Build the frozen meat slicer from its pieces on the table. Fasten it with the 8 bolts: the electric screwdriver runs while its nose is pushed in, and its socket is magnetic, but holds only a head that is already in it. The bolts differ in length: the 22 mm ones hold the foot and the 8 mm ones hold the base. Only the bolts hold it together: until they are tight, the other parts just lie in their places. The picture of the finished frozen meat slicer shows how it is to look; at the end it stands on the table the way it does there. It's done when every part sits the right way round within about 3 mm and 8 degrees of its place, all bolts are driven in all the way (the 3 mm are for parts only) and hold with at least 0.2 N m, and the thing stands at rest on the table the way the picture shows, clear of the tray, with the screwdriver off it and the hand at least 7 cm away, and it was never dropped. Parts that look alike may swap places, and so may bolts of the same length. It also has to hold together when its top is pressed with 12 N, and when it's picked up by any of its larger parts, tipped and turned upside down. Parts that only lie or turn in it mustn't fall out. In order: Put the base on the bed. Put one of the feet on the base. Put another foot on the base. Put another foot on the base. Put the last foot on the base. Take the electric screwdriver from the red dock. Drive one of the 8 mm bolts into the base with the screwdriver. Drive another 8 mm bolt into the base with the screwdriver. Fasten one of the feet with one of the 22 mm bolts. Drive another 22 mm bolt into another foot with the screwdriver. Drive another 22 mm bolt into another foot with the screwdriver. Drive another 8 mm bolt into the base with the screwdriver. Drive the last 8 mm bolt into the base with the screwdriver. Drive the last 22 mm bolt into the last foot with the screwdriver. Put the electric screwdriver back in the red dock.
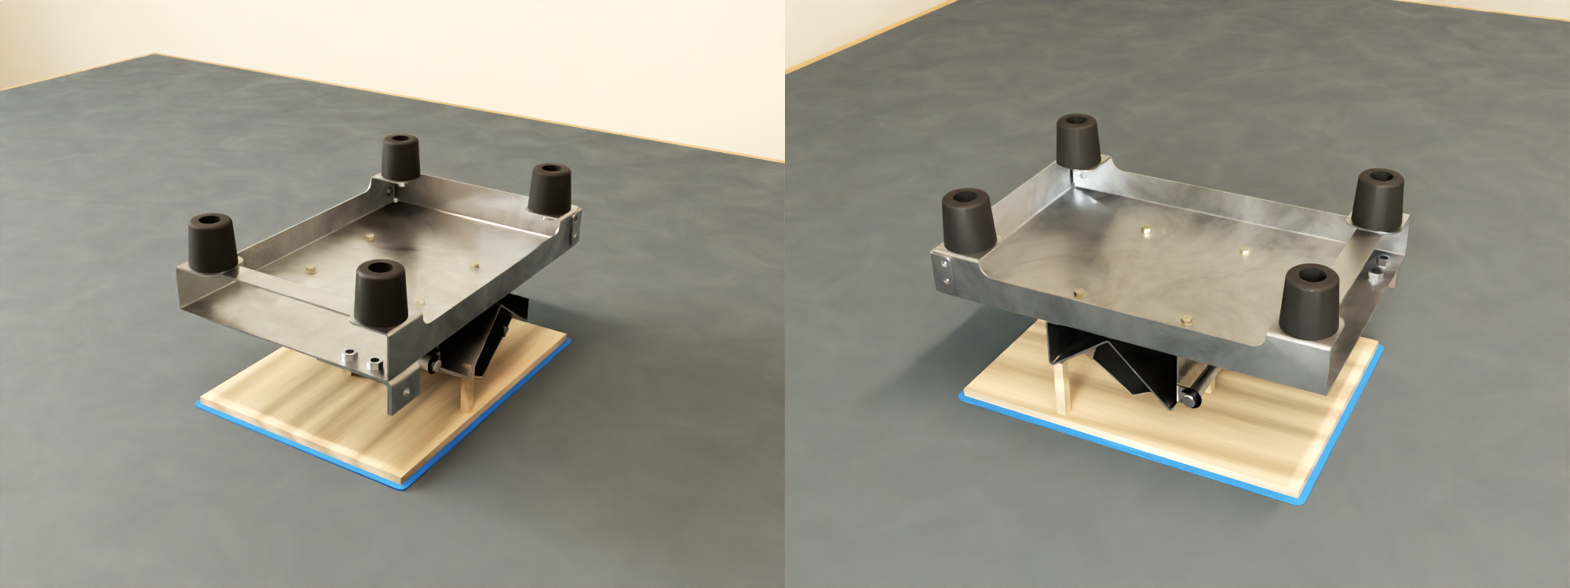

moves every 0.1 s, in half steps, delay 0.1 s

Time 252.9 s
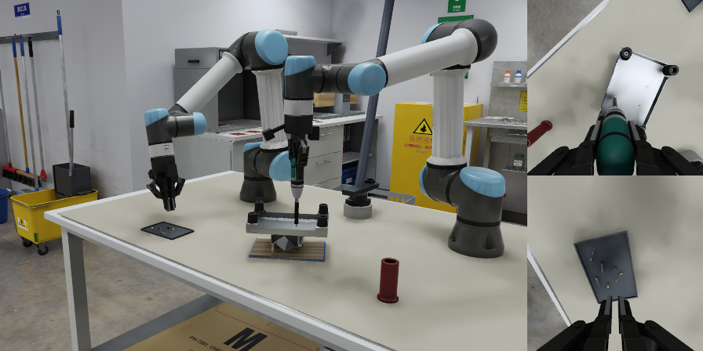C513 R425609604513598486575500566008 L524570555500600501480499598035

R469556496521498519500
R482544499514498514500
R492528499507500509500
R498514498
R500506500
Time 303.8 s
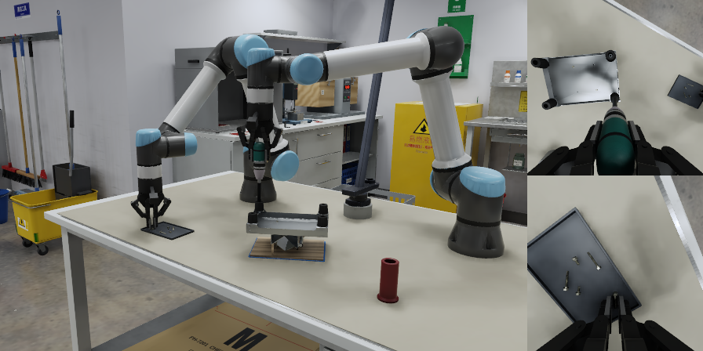C513 R411624608500600500406500465008 L498564585499600500403499523035

hold
hold
hold
L500510500
hold
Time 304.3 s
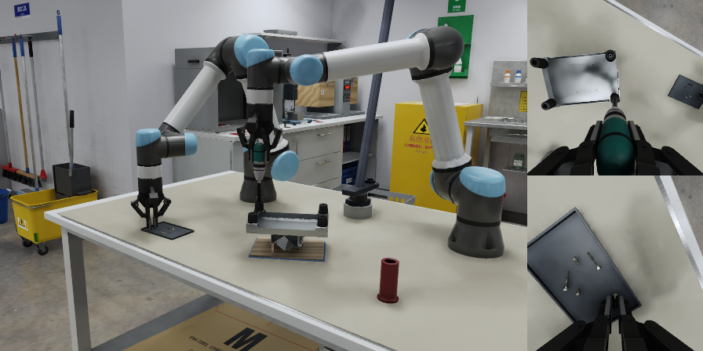C513 R411624608500600500406500465008 L498565585499600500403499523035

hold
hold
hold
hold
hold
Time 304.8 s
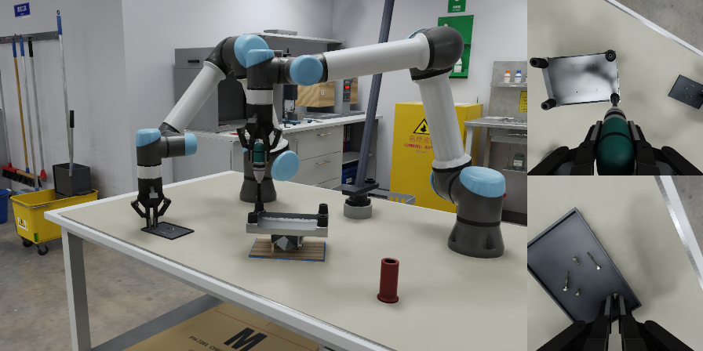C513 R411624608500600500406500465008 L498565585499600500403499523035

hold
hold
hold
hold
hold
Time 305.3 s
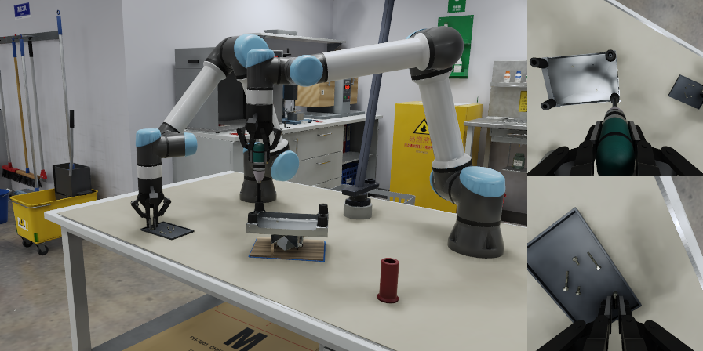C513 R411624608500600500406500465008 L498565585499600500403499523035

hold
hold
hold
hold
hold
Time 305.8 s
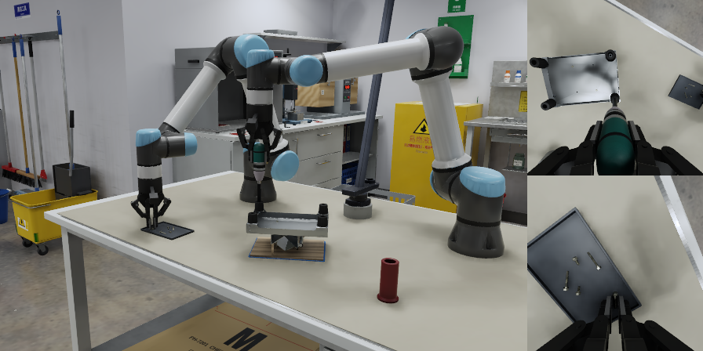C513 R411624608500600500406500465008 L498565585499600500403499523035

hold
hold
hold
hold
hold
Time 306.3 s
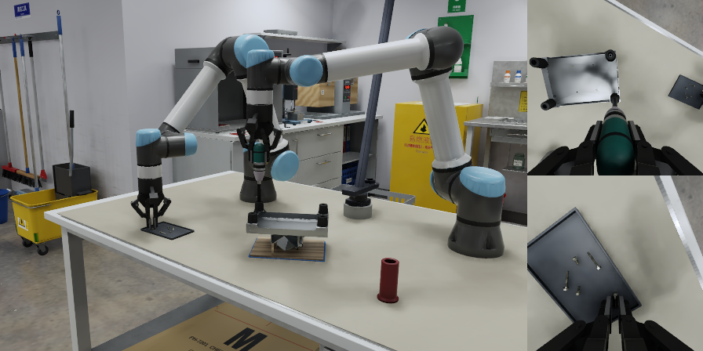C513 R411624608500600500406500465008 L498565585499600500403499523035

hold
hold
hold
hold
hold
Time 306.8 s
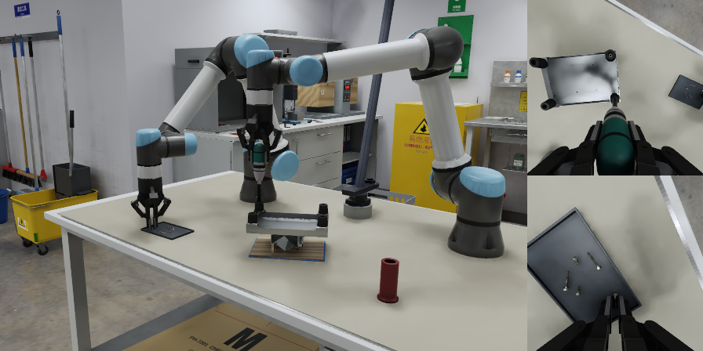C513 R411624608500600500406500465008 L498565585499600500403499523035

hold
hold
hold
hold
hold
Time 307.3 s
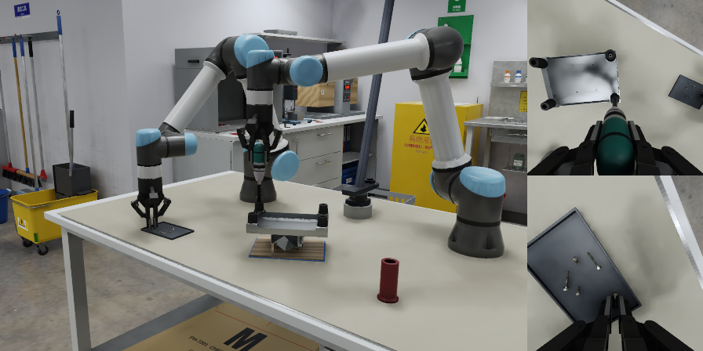C513 R411624608500600500406500465008 L498565585499600500403499523035

hold
R500502500500500500495
L500508500
L500510500
hold
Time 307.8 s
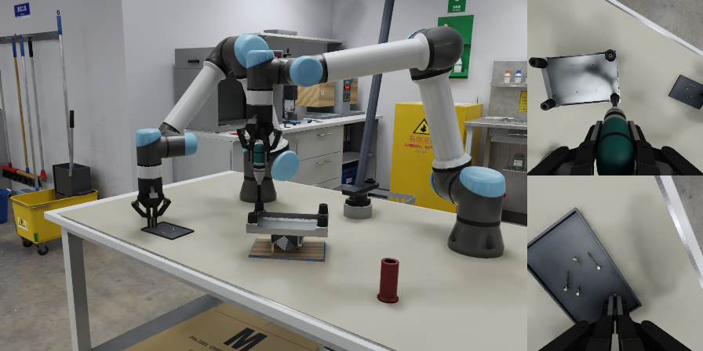C513 R411624608500600500406500465002 L498566585499600500403499523035

R500500500 L502508500
R500496500
R502486500498500498500 L500508500
R508472499495498497500
R516460498489496493500
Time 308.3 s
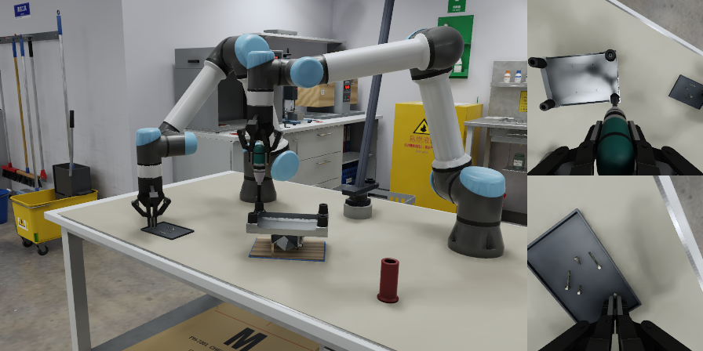C513 R412622608501600499406500465002 L498566585499600500403499523035

R529450494482496490500
R544446494476494487500 L500508500
R557446492471494484500
R565452491469492482500
R571458490469492482500
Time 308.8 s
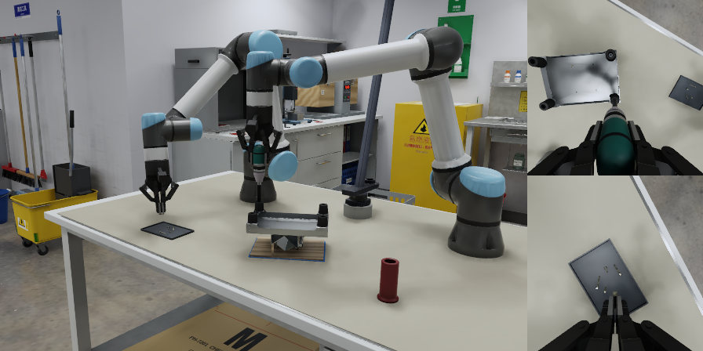C513 R423609606511597479408502460002 L498566585499600500402499522035

R576462491469492482500 L500508500
R579468491469492482500
R581472490467492480500
R581474488467492480500
R581476488467492482500
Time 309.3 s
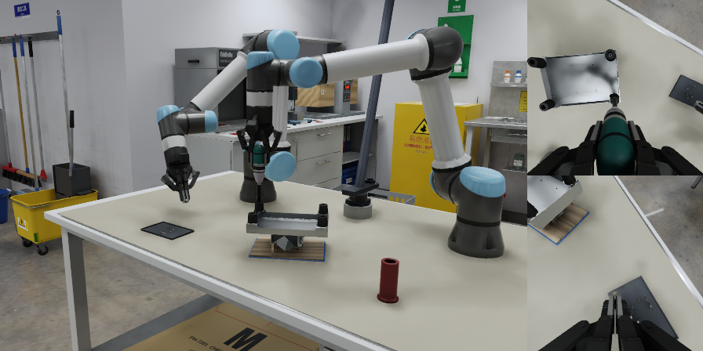C513 R441600604526586456411503454002 L498566585499600500403499523035

R581480488469492482500
R581482488469492482500
R581482488467490480500
R577480489467490482500
R571482490471492484500
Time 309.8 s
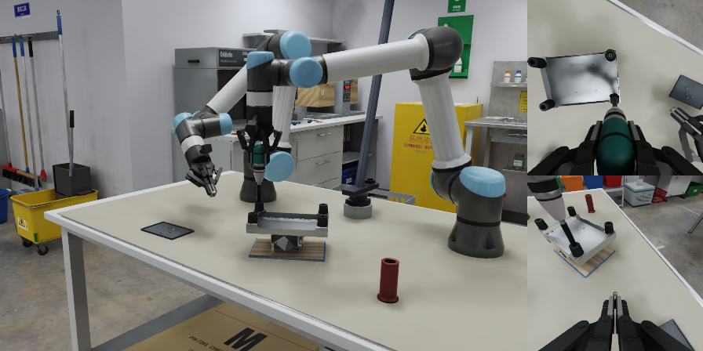C513 R465594600543563435416502446002 L498566585499600500403499523035

R559484492476494485500
R542488494482496490500
R524494497489498493500
R510498499495498497500
hold
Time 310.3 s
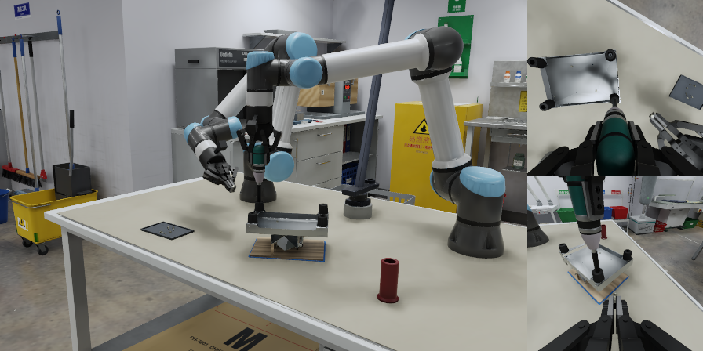C513 R477590599550547427418500443002 L498566585499600500403499523035

hold
hold
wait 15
L502506500
L502500500
L500492498
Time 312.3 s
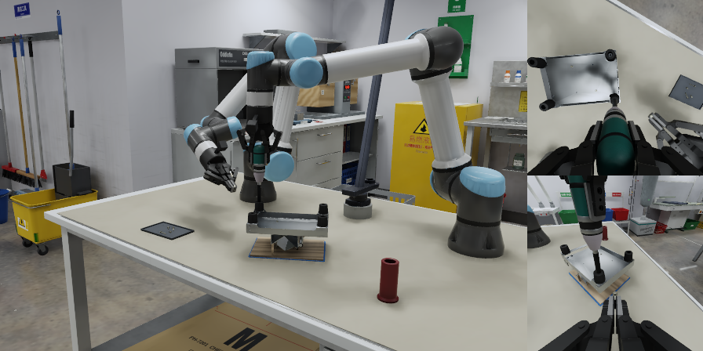C513 R477590599551547428418500443002 L498566585499600500403499523035

L500482498502502500500
L498470500503506504500
L494458501505510507500
L490460497510516513500
L487466492514520516500
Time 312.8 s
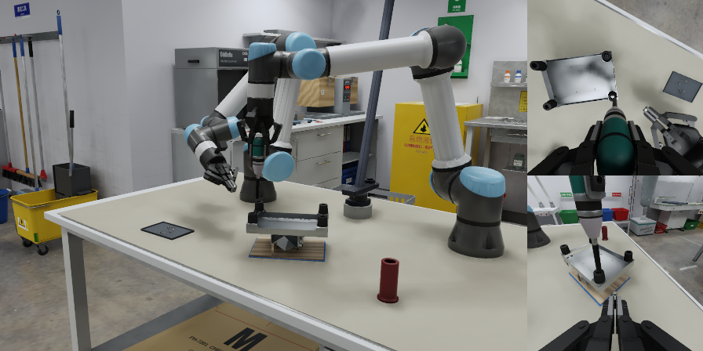C513 R477590599551547428418500443002 L497560584496600504404495528035

L484468490517522518500
L480474491517524518500
L478478489517526520500
L475484492517524520500
L475488493517522518500
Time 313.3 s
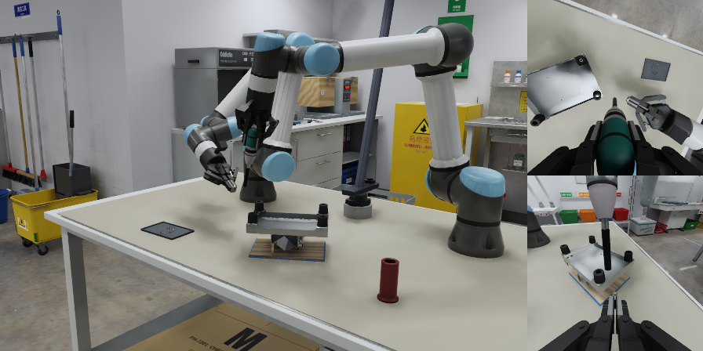C513 R477590599550547428418500443002 L492553582481596521415474546035

L477498497512518514500
L482504501510514511500
L488508502505508507500
L494508501503504504500
hold
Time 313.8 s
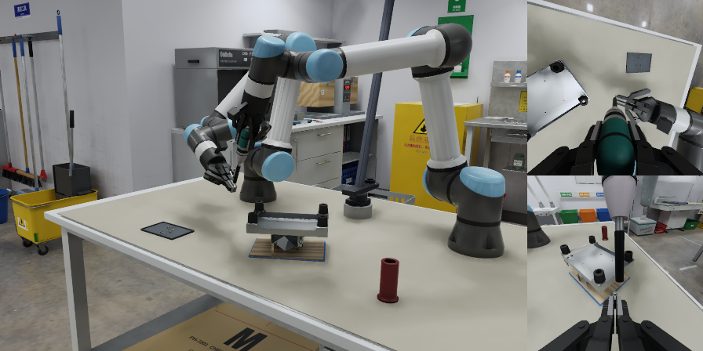C513 R477590599551547428418500443002 L487553582475591532425461554035

hold
hold
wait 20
L501500504
L501502508
L501504510
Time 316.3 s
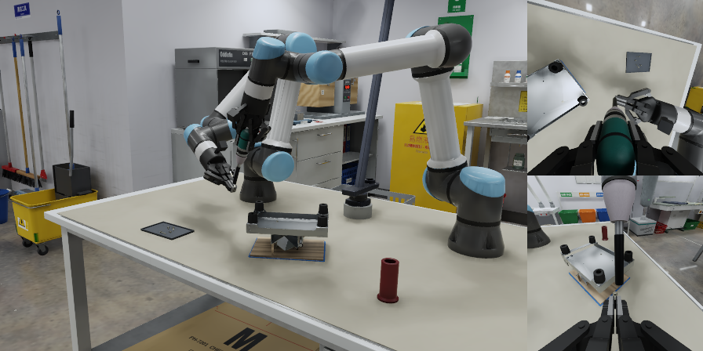C513 R477590599551547428418500443002 L487554583475591532425461554035

L501504508
R500498500 L501504506
L501504504
L501504504502494498500
L500504502505484495500
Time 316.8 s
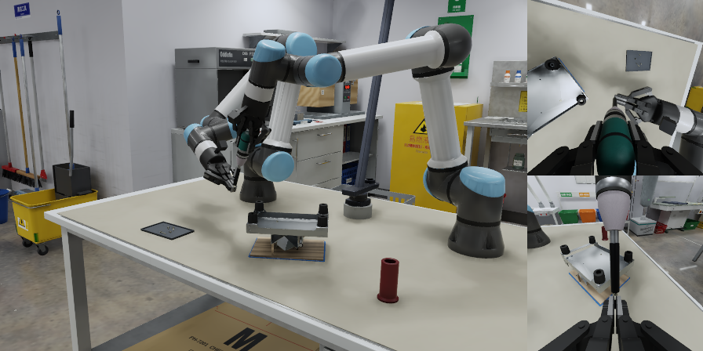C513 R477590599550547428418500443002 L488556584475591532425461554035

L500502500507476493500
L500502498507472491500
L500502500508472489500
L500502498508472489500
L500502500507472489500
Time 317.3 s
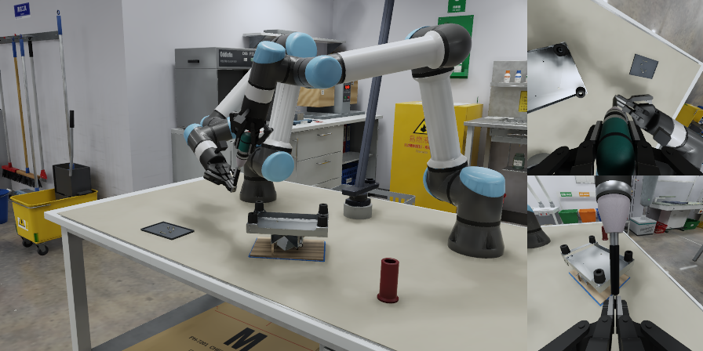C513 R477590599551547428418500443002 L487556584475591533411465529035

L498502502507474491500
L498504502507474491500
R500498500 L500504502507474491500
L500506502507476491500
L500506502507476491500
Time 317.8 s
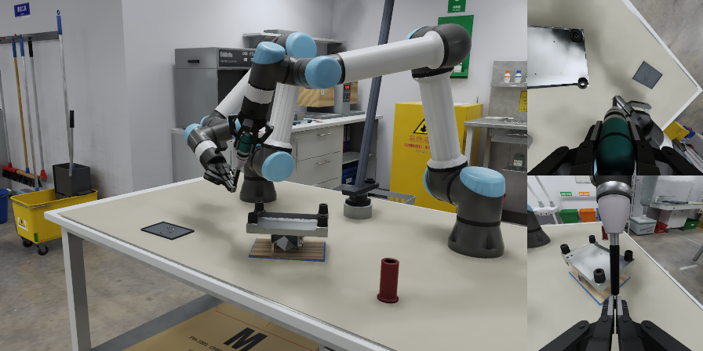C513 R477590599550547428418500443002 L487557584475591533404472504035

L500506500501492496500
L498504500493522507500
L498502500488544516500
L498502502484554518500
L499500504485556520500
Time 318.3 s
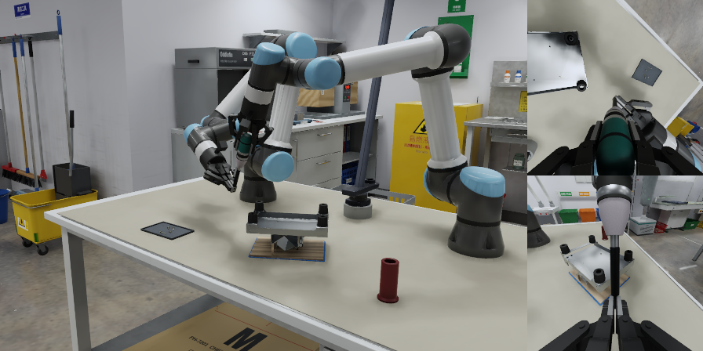C513 R477590599550547428418500443001 L487557584475591533408468520035

L498502502485556520500
L500502502485556520500
L500502502485556520500
L500502502485556520500
L500502502485556520500
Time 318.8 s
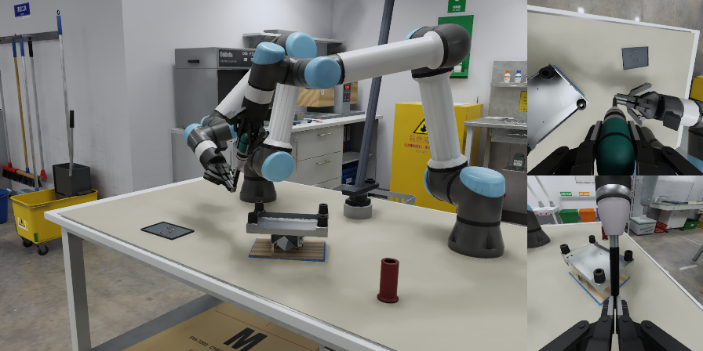C513 R477590599550547428418500443002 L487557585475591532442459571035

L500502502485554520500
L500502502486552518500
L500500502493528509500
L500500502503486495500
L498500502512456484500
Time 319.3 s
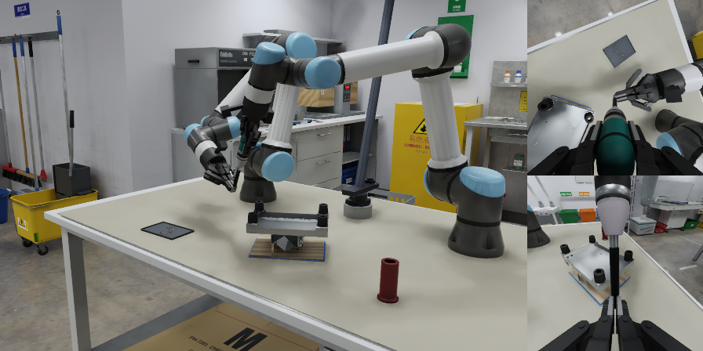C513 R477590599550547428418500443002 L488557585475591532471461588035

L498502500515446480500
L500502500515444480500
L500502500516444482500
L500500500516446482500
L498500500516446482500
